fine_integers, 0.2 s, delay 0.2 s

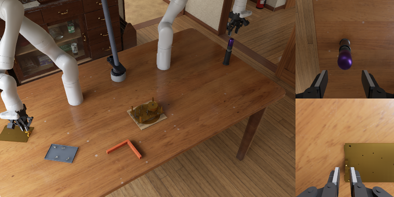R 198 -653 87, 1 0 -100, -61 -79 0, 16. L 269 730 256, 0 0 -100, 0 -100 0, 55. Camera 1343 -610 1194, -61 39 -69, 53 85 0
19780,-65259,8666,-29734,10074,-92,1641,26919,73031,25645,31407,0,-46,5539

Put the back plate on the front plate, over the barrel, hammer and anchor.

19697,-65632,4843,-29843,10101,0,1410,26920,73030,25655,31408,0,-43,5539
